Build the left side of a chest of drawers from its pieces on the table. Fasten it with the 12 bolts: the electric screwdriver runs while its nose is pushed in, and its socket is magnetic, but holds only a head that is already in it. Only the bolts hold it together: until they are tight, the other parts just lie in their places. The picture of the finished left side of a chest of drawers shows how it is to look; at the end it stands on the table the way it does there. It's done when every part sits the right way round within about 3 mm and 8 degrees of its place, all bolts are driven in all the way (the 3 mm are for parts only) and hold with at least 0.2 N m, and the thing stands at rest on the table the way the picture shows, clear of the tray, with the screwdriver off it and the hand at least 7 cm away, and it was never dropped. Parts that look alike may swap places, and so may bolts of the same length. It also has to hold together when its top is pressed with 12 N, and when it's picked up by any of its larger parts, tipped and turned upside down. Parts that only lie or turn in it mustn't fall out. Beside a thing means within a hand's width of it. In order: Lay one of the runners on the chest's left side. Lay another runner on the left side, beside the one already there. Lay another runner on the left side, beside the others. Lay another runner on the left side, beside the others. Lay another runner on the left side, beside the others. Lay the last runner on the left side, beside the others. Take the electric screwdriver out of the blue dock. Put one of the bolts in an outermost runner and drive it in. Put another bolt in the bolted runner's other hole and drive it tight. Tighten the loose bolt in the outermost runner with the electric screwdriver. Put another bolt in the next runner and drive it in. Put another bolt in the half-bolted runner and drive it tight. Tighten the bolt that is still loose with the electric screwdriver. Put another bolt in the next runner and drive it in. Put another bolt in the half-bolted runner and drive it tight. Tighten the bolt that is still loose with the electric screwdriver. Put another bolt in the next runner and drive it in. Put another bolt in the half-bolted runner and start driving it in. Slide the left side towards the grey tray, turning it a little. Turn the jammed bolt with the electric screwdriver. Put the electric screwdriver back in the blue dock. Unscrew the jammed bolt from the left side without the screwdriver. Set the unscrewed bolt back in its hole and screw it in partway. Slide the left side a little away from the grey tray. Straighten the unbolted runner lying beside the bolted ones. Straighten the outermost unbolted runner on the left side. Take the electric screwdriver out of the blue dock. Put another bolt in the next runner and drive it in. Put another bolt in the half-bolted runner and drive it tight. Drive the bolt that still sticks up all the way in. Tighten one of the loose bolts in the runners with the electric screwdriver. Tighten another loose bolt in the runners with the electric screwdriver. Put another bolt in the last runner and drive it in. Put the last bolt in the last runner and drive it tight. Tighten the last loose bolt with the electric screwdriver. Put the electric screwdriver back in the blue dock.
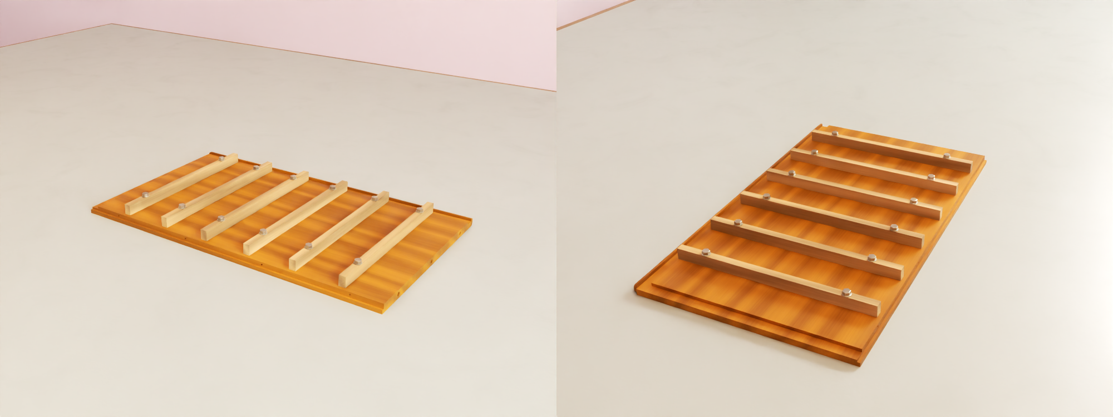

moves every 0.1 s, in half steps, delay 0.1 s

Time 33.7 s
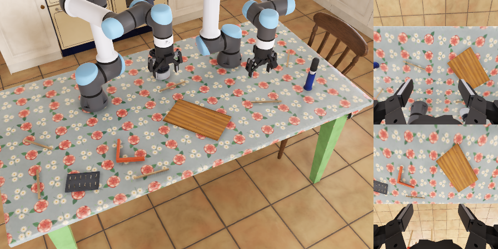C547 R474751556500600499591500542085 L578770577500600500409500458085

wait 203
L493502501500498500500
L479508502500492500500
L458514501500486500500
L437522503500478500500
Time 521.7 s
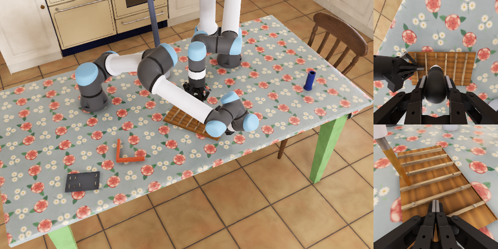C547 R527841566448565556573500568000 L507800566501600499411501545036

hold
L502500501
L499500502
L499500502
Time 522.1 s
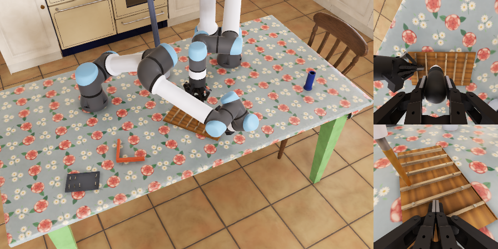C547 R527841566448565556573500568000 L507800566500600499411501545036

hold
hold
hold
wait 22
L500502500
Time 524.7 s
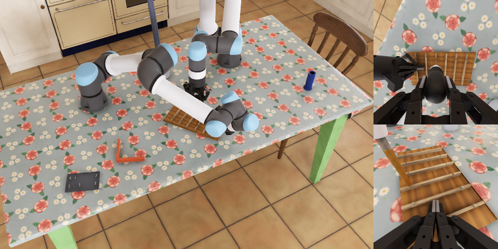C547 R527841566448565556573500568000 L507800566500600498411501545036

L500506500
L502508501
L502508501
hold
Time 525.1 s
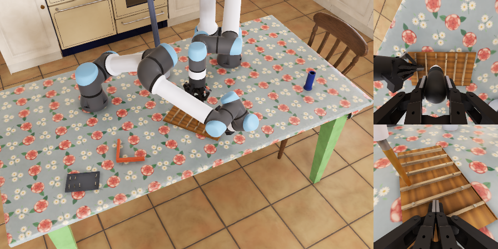C547 R527841566448565556573500568000 L507800566500600498411501545036

L499508502
hold
L500508500
L500508500
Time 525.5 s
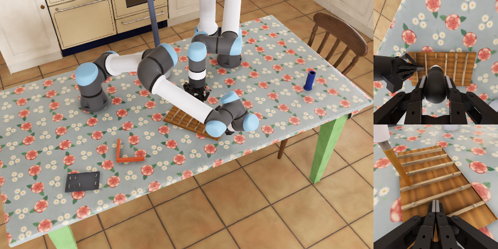C547 R527841566448565556573500568000 L507801566500600498411501545036

L500510500
hold
hold
hold
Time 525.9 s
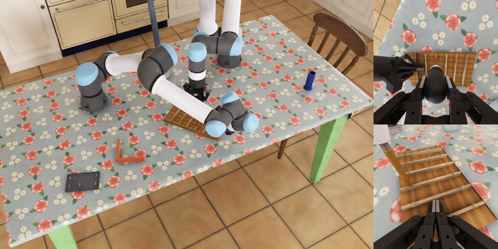C547 R527841566448565556573500568000 L507801566500600498411501545036

hold
hold
hold
hold
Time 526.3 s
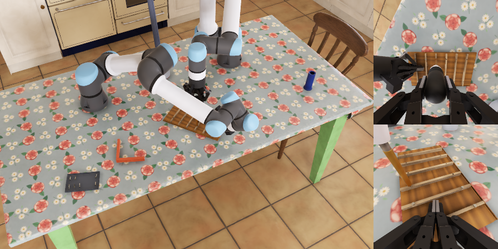C547 R527841566448565556573500568000 L507801566500600498411501545036

hold
hold
hold
hold
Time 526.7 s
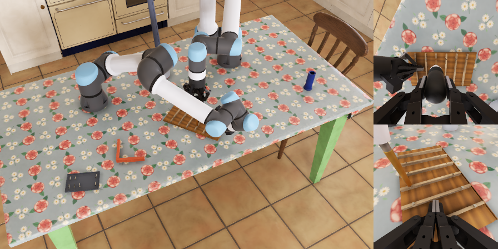C547 R527841566448565556573500568000 L507801566500600498411501545036

hold
hold
hold
hold
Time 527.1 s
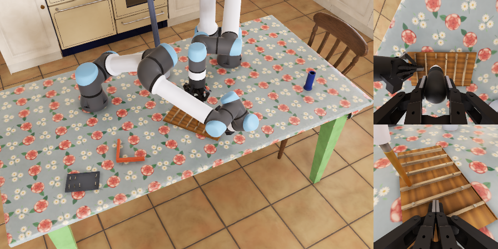C547 R527841566448565556573500568000 L507801566500600498411501545036

hold
hold
hold
hold
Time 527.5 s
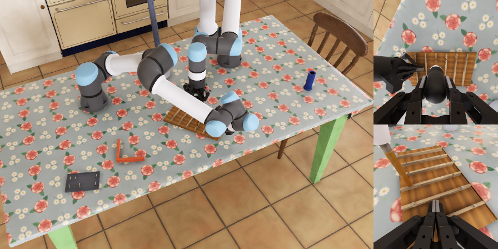C547 R527841566448565556573500568000 L507801566500600498411501545036

hold
hold
hold
hold
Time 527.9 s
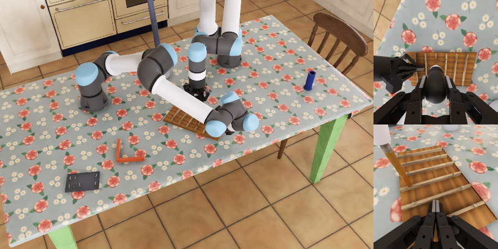C547 R527841566448565556573500568000 L507801566500600498411501545036

hold
hold
hold
hold
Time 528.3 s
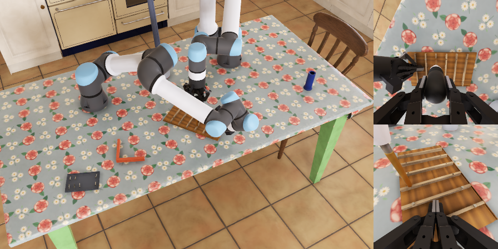C547 R527841566448565556573500568000 L507801566500600498411501545036

hold
hold
hold
hold
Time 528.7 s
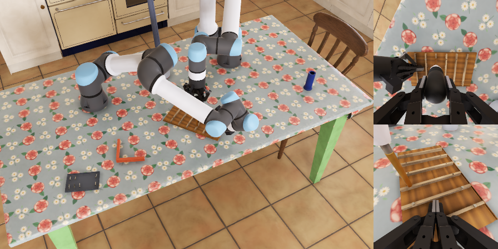C547 R527841566448565556573500568000 L507801566500600498411501545036

hold
hold
hold
hold
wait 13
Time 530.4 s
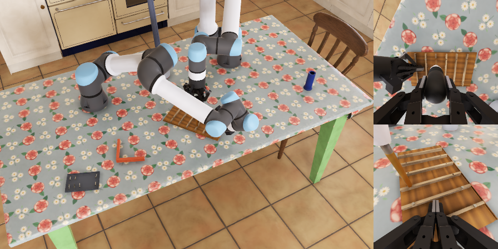C547 R527841566448565556573500568000 L507801566500600498411501545036

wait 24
L500496500
L500486500
L500476500
L500456500
L500438500
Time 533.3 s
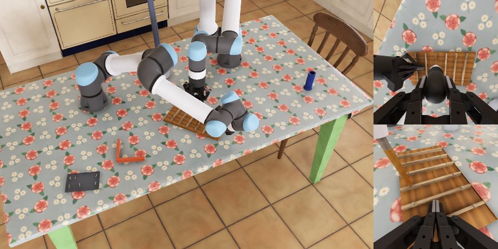C547 R527841566448565556573500568000 L507799566500600499411501545036

R500502500498500499514 L500426500
R500488500 L500424500
R497468497500502500496 L500432500
R489450484498506499500 L500450500
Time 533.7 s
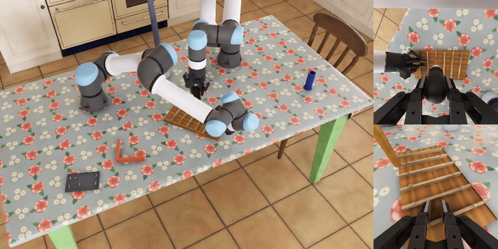C547 R527840566448565556573500568020 L507784566500600499411501545036

R472450470497514497500 L501468498
R442468463495528496500
R417488459493540495500 L500496500
R410496461492546494500
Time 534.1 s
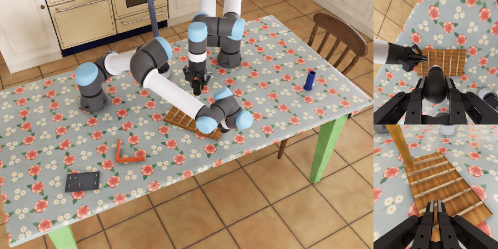C547 R520831561456567560581500559005 L507777566500600499411501546036

R410498461489550495500
R414498462487552494500
R416496463486554496500
R420496463486556498500
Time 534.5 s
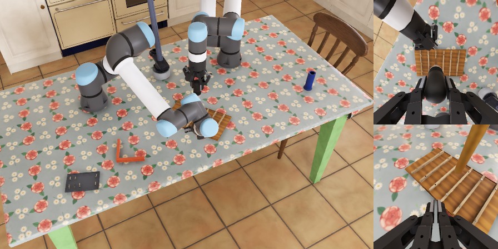C547 R501831552482572567597500525005 L507777566500600499411501546036

R422500464485558500504
R423500466485558500500
R425498467484558502500
R428498466485560504500
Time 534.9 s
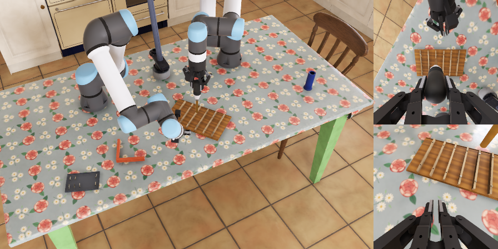C547 R483831544511579560598500481008 L507777566500600499411501546036

R427500463486560507500
R426500465488562508500
R428500466487562510500
R428500466489562510500
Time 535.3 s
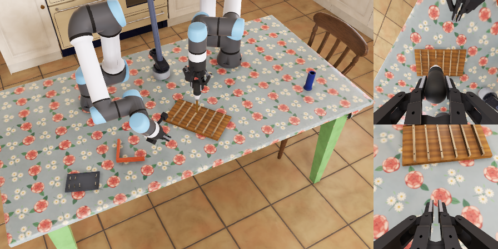C547 R467831536532585542580500439009 L507777566500600499411501546036

R427500463490562513500
R427500463492562514500
R428500464494562515500
R426502465495562515500
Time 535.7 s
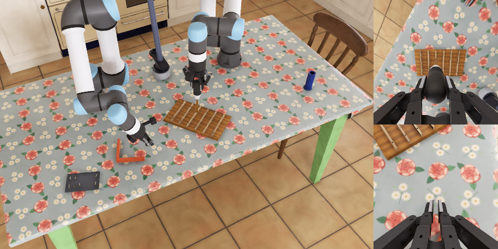C547 R450831529540590519543500410009 L507777566500600499411501545036

R426502465495562515500
R424500464497562516500
R424500464499562517500
R424500464504562517500
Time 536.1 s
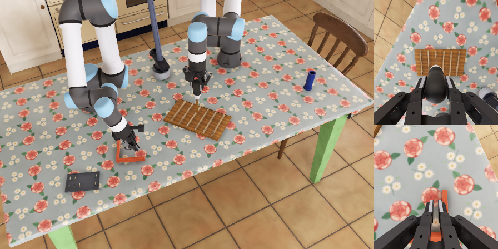C547 R434831521534594499496500400009 L507777566500600499411501545036

R424500464504560515500
R419500465506560516500
R419500465506560516500
R418498464507558514500
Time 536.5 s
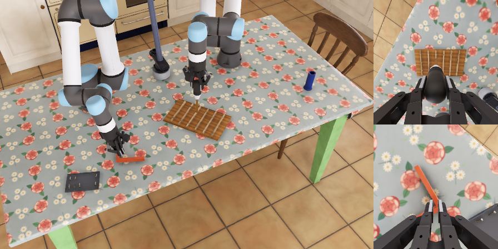C547 R417831514521597489451501413009 L507777566500600499411501545036

R416498463510558513500
R416498463510558511500
R415500465511554509500
R411498463512552507500
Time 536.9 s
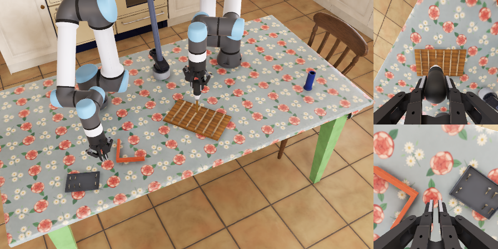C547 R398830506508599489418500443009 L507777566500600499411501545036

R410498461512550507500
R408504460511546505500
R416512463509540504500
R434526471507532503500
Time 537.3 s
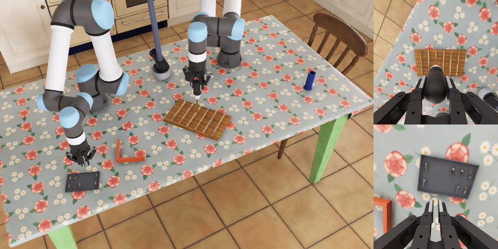C547 R378830498502600496403501478009 L507777566500600499411501545036

R454534480505522502500
R478534490
R495526498499502502500
hold
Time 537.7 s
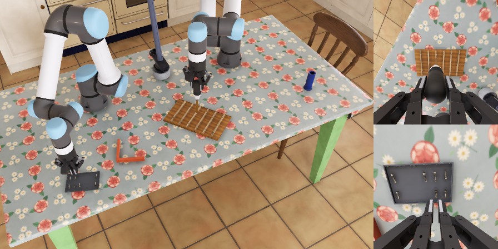C547 R368837493501600500400501495009 L507777566500600499411501545036

hold
R500500500
hold
hold
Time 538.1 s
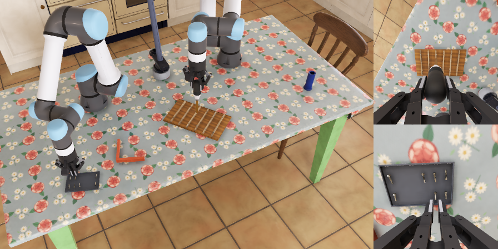C547 R368838493500600499400500495009 L507777566500600499411501545036

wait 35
R501500498
R501504498
R501508498
R501510498
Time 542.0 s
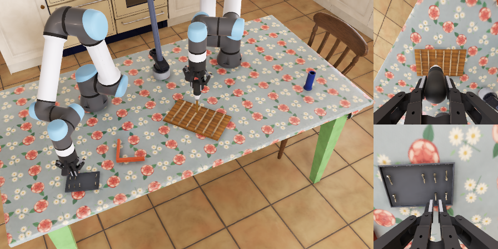C547 R368839493500600499400500495009 L507777566500600499411501545036

R502510496
R501512498
R500512500
R500512500
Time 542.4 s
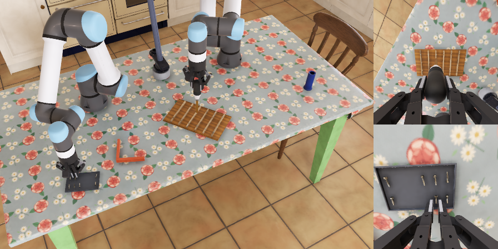C547 R368841493500600499400500495009 L507777566500600499411501545036

R500510500
R500506500
hold
hold
R500502500
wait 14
R500502500500500500495
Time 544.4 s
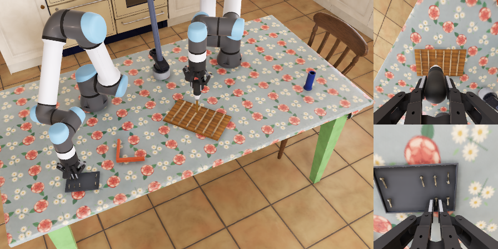C547 R368843493500600499400500495009 L507777566500600499411501545036

hold
hold
hold
hold
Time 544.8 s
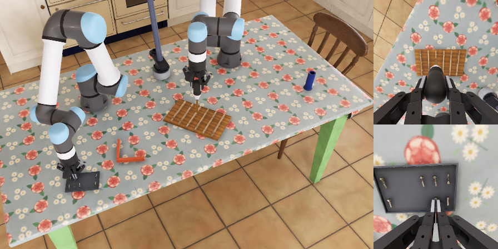C547 R368843493500600499400500495002 L507777566500600499411501545036

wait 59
R500496500
R500480500
R505462502498498499500
R520444509496490500500
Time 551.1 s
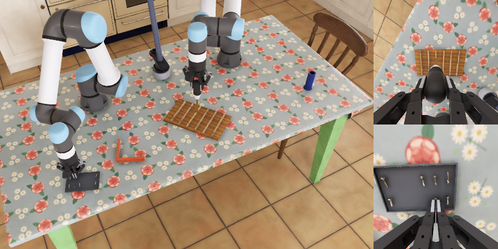C547 R368841493500600499400500495002 L507777566500600499411501545036

R536434518492480499500
R552428525488472497500
R565430531486466496500
R572434534485462495500
